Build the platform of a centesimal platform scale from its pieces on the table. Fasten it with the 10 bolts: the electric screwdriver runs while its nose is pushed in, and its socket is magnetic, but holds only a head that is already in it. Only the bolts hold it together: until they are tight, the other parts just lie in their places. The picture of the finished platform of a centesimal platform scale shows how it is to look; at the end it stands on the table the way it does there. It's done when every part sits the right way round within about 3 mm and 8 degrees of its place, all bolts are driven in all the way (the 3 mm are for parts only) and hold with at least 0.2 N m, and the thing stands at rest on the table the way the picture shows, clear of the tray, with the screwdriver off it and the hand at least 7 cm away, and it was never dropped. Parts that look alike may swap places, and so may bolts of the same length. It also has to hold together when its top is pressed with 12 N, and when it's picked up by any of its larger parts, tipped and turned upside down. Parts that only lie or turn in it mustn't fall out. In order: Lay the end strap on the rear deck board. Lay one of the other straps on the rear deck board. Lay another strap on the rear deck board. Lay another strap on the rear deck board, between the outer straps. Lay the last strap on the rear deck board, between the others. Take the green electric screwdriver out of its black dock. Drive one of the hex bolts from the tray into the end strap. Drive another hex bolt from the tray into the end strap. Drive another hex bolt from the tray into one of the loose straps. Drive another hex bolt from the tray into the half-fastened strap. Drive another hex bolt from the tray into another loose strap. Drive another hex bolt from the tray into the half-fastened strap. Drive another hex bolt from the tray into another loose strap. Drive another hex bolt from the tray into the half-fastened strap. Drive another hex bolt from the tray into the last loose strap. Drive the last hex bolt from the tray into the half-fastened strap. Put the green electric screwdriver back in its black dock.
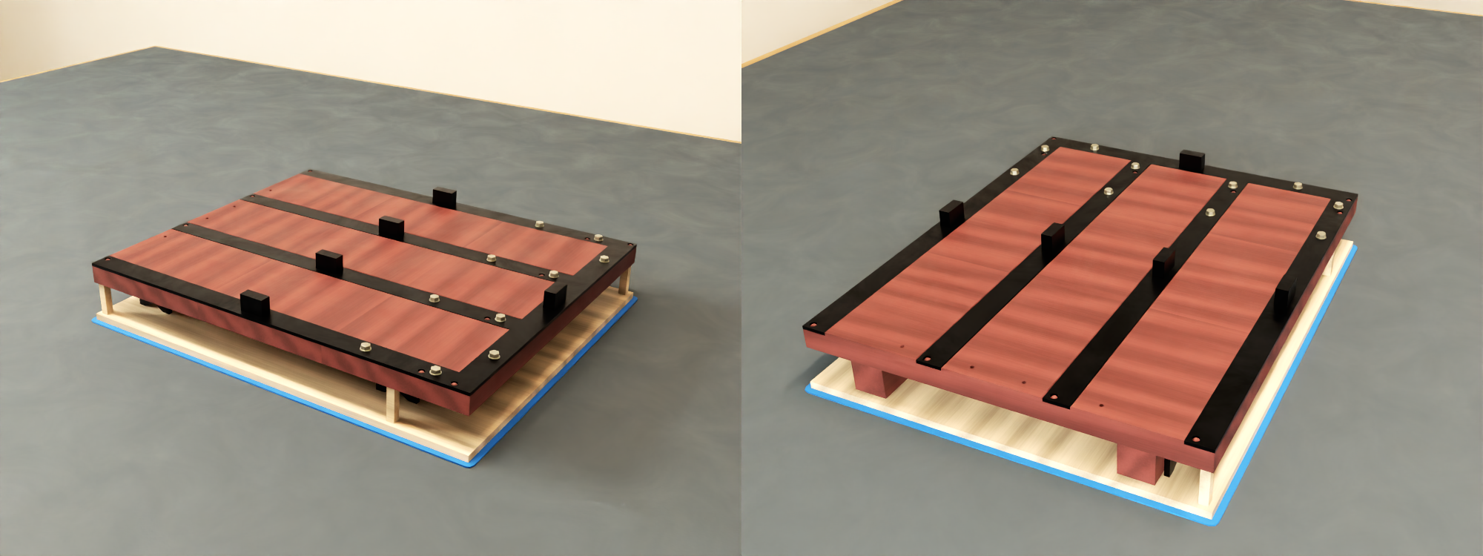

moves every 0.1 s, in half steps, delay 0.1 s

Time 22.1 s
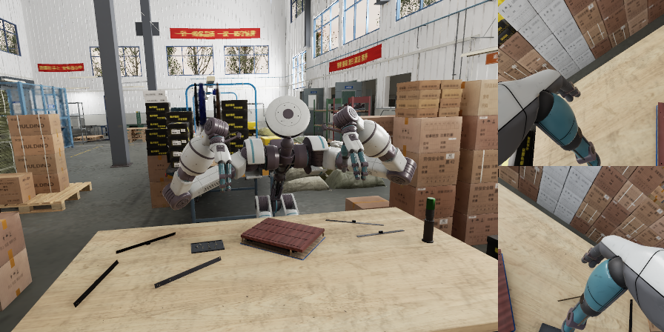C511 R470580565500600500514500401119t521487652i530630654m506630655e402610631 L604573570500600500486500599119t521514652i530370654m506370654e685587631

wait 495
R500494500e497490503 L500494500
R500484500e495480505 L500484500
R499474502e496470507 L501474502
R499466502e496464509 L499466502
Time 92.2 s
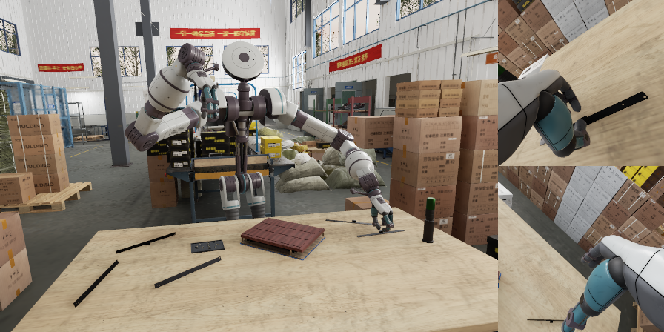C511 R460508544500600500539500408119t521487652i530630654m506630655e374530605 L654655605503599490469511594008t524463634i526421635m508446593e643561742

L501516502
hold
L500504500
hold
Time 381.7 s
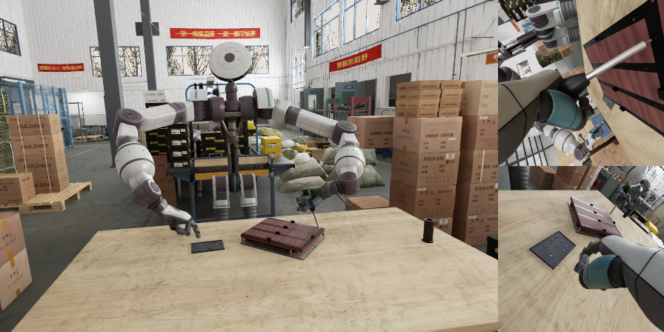C511 R423634547500600500592500540000t544595617i540637650m508550580e356518613 L548612582418524448550485415000t547424628i529451582m508451581e628543685

hold
hold
hold
hold
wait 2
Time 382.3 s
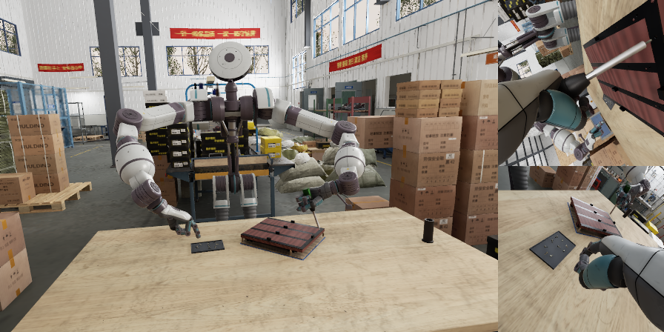C511 R423634547500600500592500540000t544595617i540637650m508550580e356518613 L548612582418524448550485415000t547424628i529451582m508451581e628543685

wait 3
Li502491490
hold
L500500500
L502504499
L502506499
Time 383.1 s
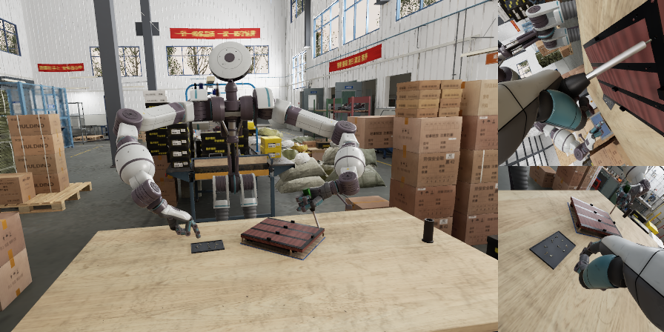C511 R423634547500600500592500540000t544595617i540637650m508550580e356518613 L548612582418524448550485415000t547424628i530451582m508451581e628543685

L502506499
L500506500
L500506500
L500504500
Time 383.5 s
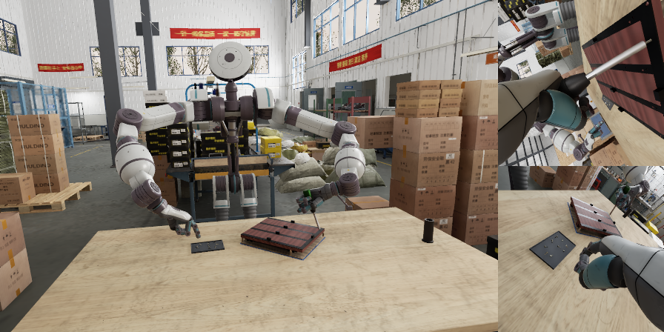C511 R423634547500600500592500540000t544595617i540637650m508550580e356518613 L549614582418524448550485415000t547424628i530451582m508451581e628544684

L498504501i501491490
L497504503
L497504503
L498502501
